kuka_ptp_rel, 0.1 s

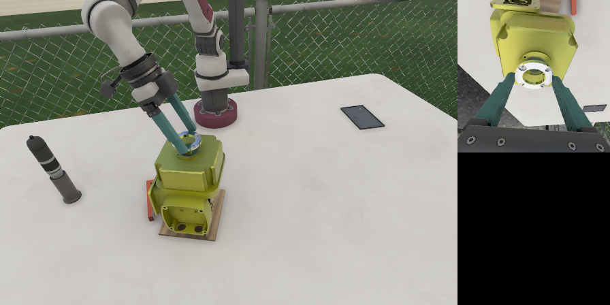R joints 29 30 82 -3 88 -131, 424 -128 237, 13 36 -92, -93 36 1, 63. Camera 866 -125 561, -74 15 -65, 22 97 -4

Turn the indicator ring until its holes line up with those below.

PTP_REL {A1 0.00, A2 0.09, A3 0.18, A4 0.15, A5 -0.31, A6 0.01}
GRIP(57.8)
